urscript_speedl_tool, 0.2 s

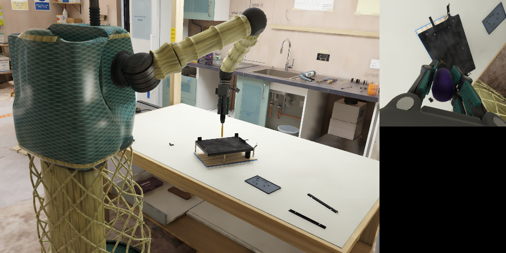R 213 557 1829, -2 97 -24, -37 -23 -90, 32. Base. Camera 800, 1 34 94, 100 -4 0

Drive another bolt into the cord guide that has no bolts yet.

speedl(in_tool([0.000, 0.000, 0.000, 0.00, 0.00, 0.00]), a=5)
rq_move(254)
set_base([0.000, 0.000, 0.00])
